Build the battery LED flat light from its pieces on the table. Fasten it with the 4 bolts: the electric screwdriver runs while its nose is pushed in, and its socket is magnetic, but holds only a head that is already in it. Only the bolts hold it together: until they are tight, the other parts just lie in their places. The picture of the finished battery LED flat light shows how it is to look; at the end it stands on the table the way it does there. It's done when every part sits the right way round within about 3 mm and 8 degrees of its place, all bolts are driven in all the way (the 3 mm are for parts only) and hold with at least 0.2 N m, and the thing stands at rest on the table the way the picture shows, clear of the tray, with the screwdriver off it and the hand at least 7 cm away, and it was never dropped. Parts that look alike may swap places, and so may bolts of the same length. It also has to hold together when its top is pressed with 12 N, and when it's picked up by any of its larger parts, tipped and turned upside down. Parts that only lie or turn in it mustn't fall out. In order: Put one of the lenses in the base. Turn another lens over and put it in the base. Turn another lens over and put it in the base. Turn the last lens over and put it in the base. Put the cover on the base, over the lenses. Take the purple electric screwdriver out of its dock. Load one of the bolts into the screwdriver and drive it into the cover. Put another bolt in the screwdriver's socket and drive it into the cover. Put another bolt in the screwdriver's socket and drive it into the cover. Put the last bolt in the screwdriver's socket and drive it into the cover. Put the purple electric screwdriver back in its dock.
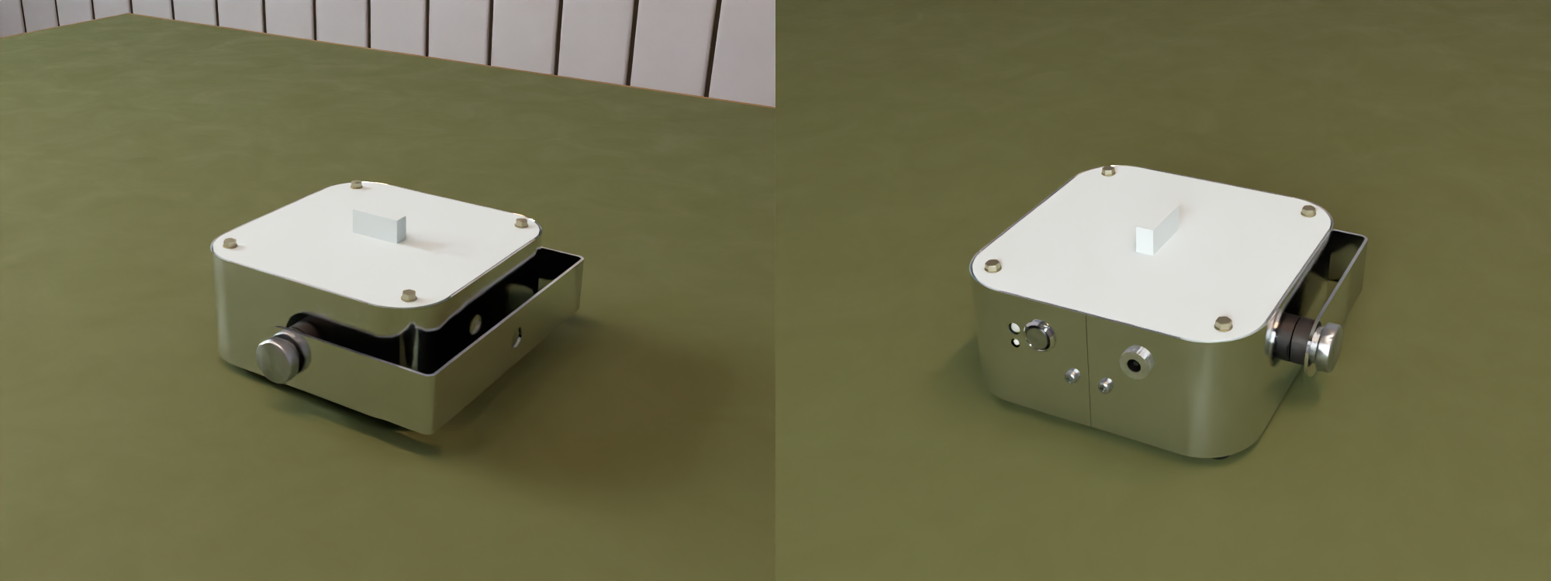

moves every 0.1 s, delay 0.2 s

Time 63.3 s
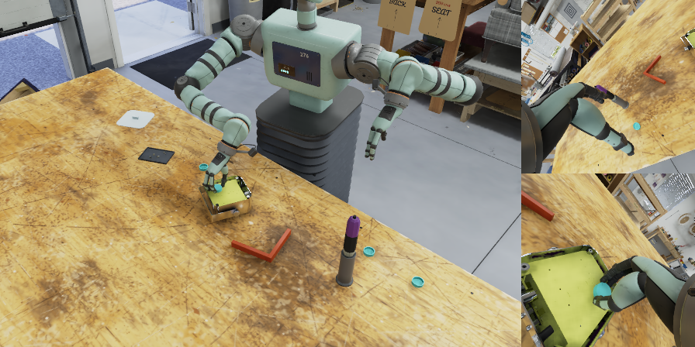C538 R466743543503600500426502433025t513520604i521555605m505559605e437693619 L576681511502600502552498585081t513510603i518411604m503411605e651665562

R500499501500495500500
R500499501500492500500
R500500501500491500500
R501500502500491500500
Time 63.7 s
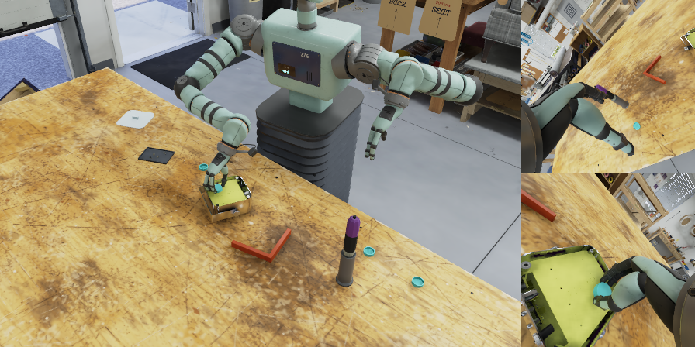C538 R466743543503600500428502430025t513520604i521555605m505559605e436693619 L576681511502600502552498585081t513510603i518411604m503411605e651665562

R500499502500491500500t501512498
R499499501500493500500
R499499501500500500500
R499499501500506500500
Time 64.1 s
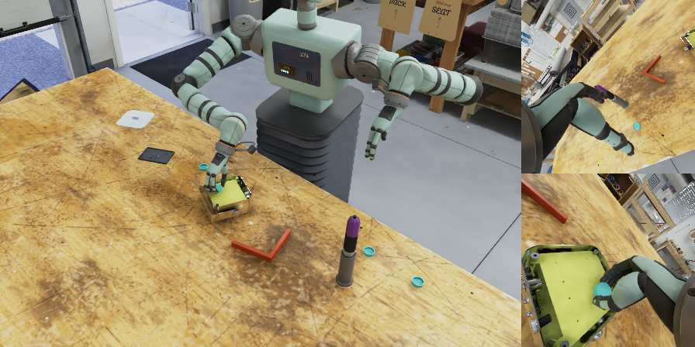C538 R466743543503600500438502421025t513520605i521555605m505559605e434692621 L576681511502600502552498585081t513510603i518411604m503411605e651665562

R499500501500508500500
R500499501499508500500
R499499501499508500500
R499499501500507500500
